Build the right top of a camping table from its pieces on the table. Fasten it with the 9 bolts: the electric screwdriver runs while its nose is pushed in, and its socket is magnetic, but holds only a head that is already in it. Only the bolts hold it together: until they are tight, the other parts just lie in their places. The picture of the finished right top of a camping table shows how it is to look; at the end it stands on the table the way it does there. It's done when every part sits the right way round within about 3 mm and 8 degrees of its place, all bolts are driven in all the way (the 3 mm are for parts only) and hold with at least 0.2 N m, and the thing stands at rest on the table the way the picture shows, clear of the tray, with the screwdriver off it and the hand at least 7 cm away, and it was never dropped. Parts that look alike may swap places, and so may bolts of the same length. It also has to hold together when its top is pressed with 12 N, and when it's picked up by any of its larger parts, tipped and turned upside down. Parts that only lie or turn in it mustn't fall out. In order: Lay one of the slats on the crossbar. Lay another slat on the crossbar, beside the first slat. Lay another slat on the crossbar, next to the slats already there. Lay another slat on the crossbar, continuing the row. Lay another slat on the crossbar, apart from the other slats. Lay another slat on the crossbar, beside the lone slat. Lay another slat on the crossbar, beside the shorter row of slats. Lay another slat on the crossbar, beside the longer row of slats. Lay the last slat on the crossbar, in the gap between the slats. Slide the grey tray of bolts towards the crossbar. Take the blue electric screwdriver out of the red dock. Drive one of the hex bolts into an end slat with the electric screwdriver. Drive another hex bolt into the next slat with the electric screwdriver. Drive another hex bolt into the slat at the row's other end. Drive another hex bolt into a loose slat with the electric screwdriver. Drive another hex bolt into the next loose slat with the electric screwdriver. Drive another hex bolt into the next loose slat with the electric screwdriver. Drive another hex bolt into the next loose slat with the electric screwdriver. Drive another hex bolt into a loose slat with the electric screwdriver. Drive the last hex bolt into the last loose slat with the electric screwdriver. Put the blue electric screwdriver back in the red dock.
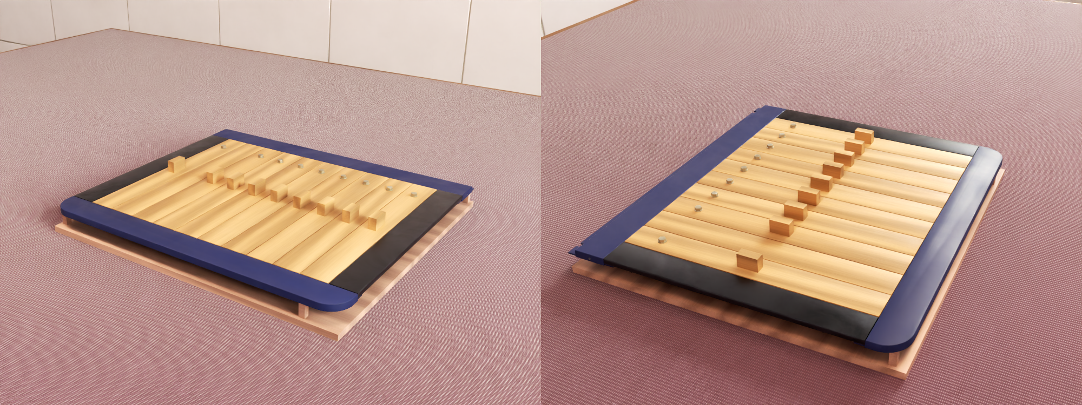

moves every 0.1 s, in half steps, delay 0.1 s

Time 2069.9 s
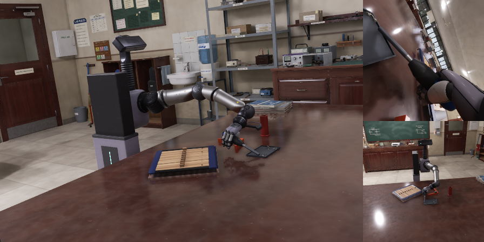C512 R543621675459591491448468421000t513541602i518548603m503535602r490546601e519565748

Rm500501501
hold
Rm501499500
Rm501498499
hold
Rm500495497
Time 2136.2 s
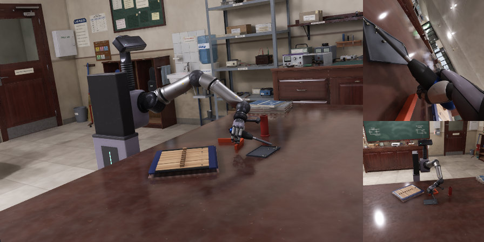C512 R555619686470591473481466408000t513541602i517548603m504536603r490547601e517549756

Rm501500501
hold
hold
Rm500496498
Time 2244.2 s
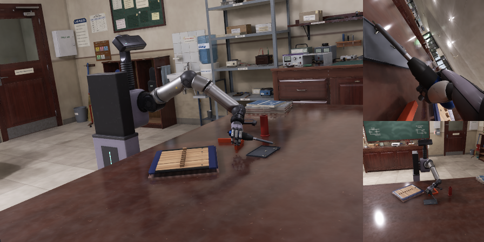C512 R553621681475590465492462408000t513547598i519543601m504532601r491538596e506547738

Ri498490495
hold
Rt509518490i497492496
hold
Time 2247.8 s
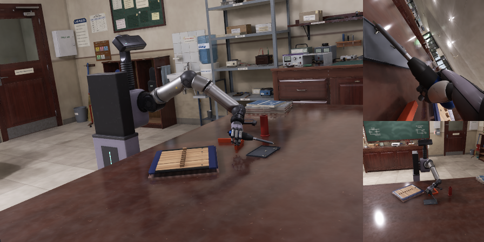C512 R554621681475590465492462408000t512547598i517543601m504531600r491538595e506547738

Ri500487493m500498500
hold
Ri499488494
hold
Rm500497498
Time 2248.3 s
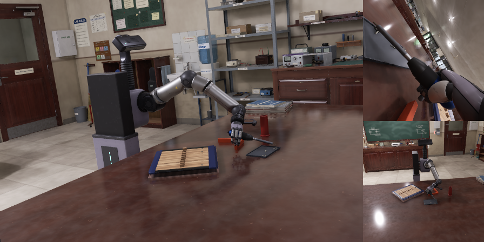C512 R553621681475590465492462408000t512547599i518542600m504531600r491538595e506547738

Ri498489495
hold
Ri498490495
Ri497492496
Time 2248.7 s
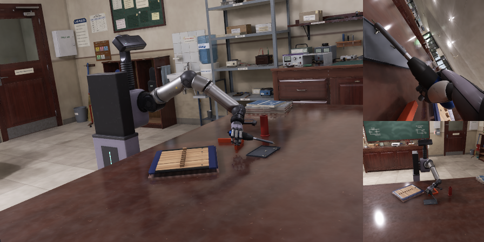C512 R553621681475590465492462408000t514547598i520542600m504532600r491538595e506547738

Ri497491495
Ri498489494
hold
hold
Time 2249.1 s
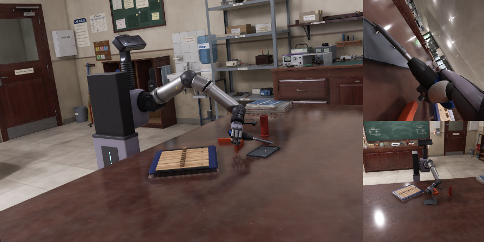C512 R553621681475590465492462408000t513547598i519542600m504531600r491538595e506547738

Ri497492496
Rt507516491i496493497
hold
Ri497490495
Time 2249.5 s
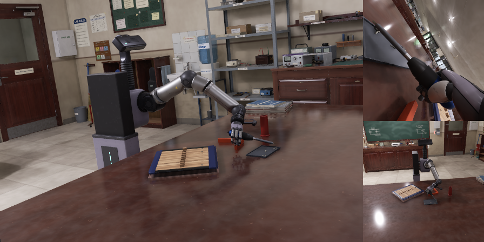C512 R553621681475590465492462408000t513547598i519543600m504532600r491538595e506547738

Ri498488493
Rt510517490i499487493
Ri499488494
Ri498490495
Ri499488494
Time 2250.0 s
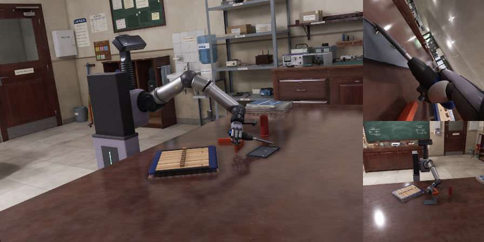C512 R553621681475590465492462408000t512547598i518542600m504531600r491538595e506547738

hold
Rm500498499
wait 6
Ri499487493m500498500
hold
hold
Ri498489495m500497499
Rm500497498
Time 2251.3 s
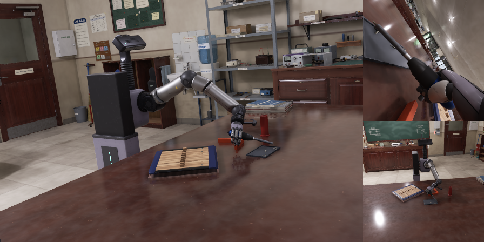C512 R553621681475590465492462408000t513547599i518542600m504532601r491538595e506547738

Ri498490495
Ri497491495
Ri498490495
Ri499487493
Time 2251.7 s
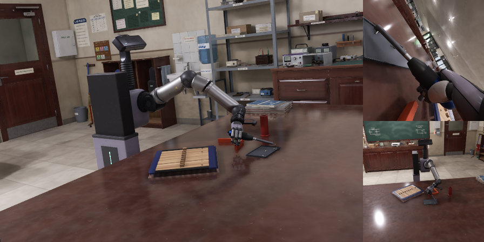C512 R553621681475590465492462408000t512547598i517542600m504531600r491538595e506547738

Ri500486492m500499500
hold
Ri499488494
Ri499489494m500498499
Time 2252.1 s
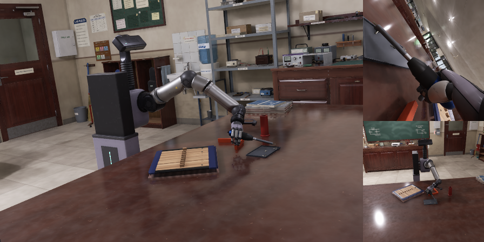C512 R553621681475590465492462408000t512547598i518542600m504531600r491538595e506547738

hold
Rt511517490i499487493
hold
hold
Ri499489494
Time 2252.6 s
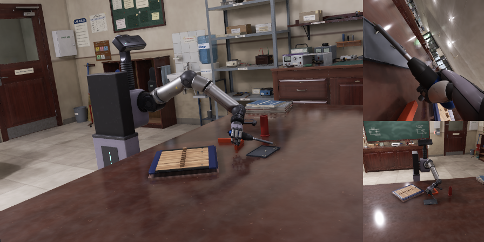C512 R553621681475590465492462408000t512547598i518542600m504531600r491538595e506546738

hold
hold
R499494494496498498500i500487493
R500490479492494498500m500499500
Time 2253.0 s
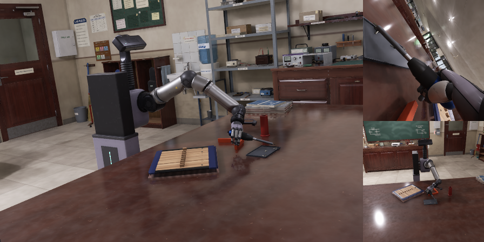C512 R554621681475590465492462408000t511547598i517542600m504531600r491538595e506546738

R504484456484486496500
R509476432475478496500
R511470415469470495500e507508505
R508464405466466497500
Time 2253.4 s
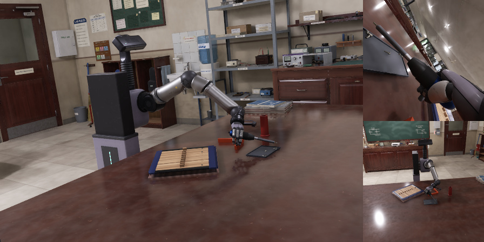C512 R555619673479587454499453412000t511547598i517542600m504531600r491538595e506547738

R500458405465464499500
R494454406465464504500
R487450410467466507500
R480444417468466512500e507504505
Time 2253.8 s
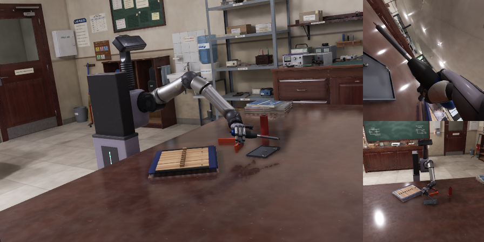C512 R555613657489576436515437423000t511547598i517542600m504531600r491538595e507548739

R468434421466468517500
R460428426466470522500r500500501
R451420431467474524500
R445414437468476528500
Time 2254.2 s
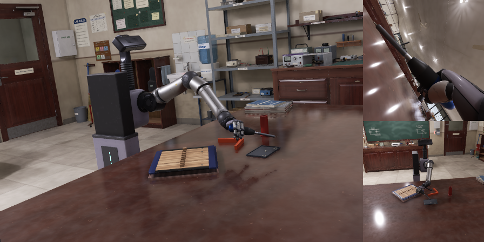C512 R550602642496560420536427443000t511547598i517542600m504531600r491538596e508548740

R437410444469478530500r500499499
R432406451468482532500
R430402459468484532500
R430400467469484534500e490478503
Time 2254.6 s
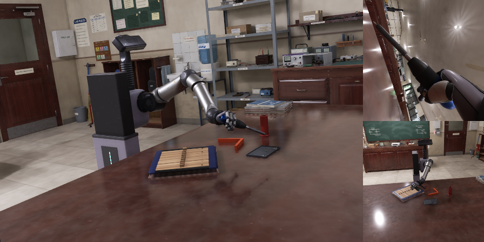C512 R541589634496546411553426459000t511547598i517542600m504531600r491538596e506545740

R429402477472484535500
R432406486473486537500t512518489
R435412499475486537500
R438420508476484539500
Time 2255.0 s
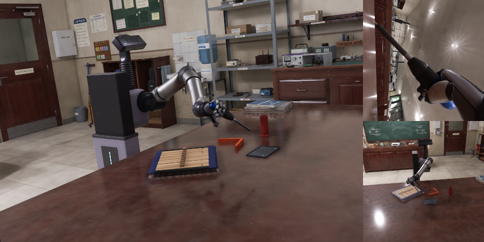C512 R530574630497530405570433476000t511547598i517542600m504531600r491538595e504541740

R442430520479482540500
R447444528482482541500
R452458537485480541500
R458470543486480540500
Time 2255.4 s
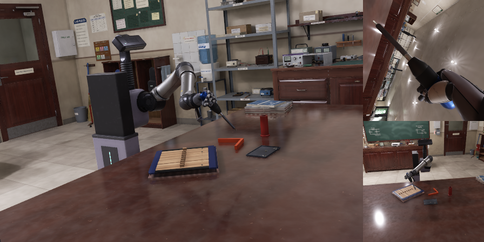C512 R520563632501518402585449491000t511547598i517542600m504531600r491538595e502536743

R464484549489478541500
R469500555492478542500
R476516558492476542500
R480526560494476541500
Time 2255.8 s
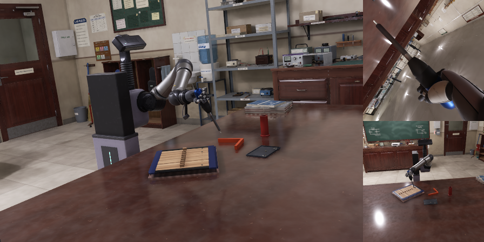C512 R515562640509512401595470505000t511547598i517542600m504531600r491538595e501532746

R482534564494474541500
R482542568496474541500
R483550563497474539500
R487556554497478534500
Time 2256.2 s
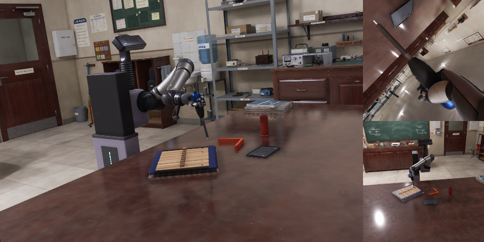C512 R512568649520512403598493520000t511547598i517542600m504531600r491538595e503532750

R493558536498484524500r500500501
R499554519m500499501
R500540507
R499522503501498502500r500499499
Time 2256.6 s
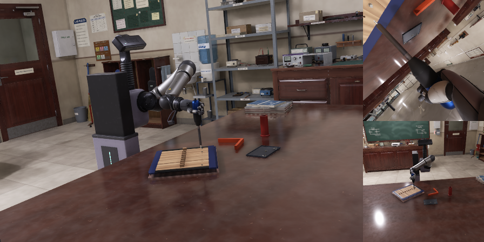C512 R511577655527514405596506528000t511547598i517542600m504531600r491538596e505534749

hold
hold
Rm500499500
hold
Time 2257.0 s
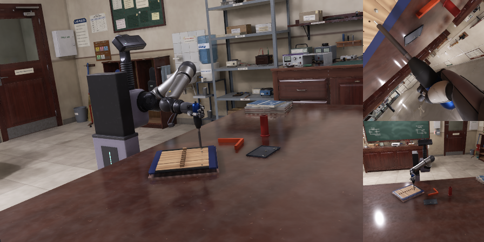C512 R511579655527514405596506528000t511547598i517542600m504531600r490537596e505536748

hold
Rr500500501
hold
hold
Rr500499499
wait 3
Rm500499499
hold
hold
Rm500499500
hold
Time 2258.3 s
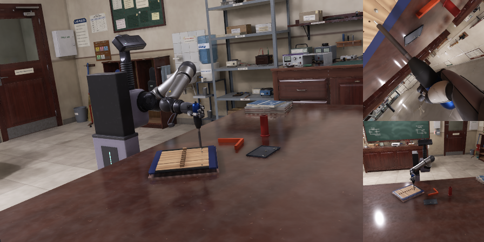C512 R511579655527514405596506528000t511547598i517542600m504531600r490537596e505536748

hold
hold
hold
hold
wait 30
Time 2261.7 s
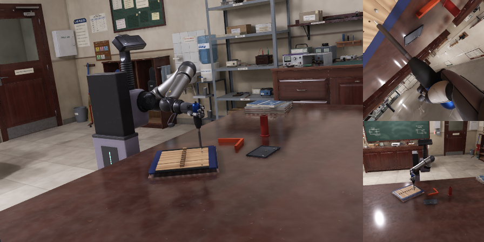C512 R511579655527514405596506528000t511547598i517542600m504531600r490537596e505536748

hold
hold
hold
hold
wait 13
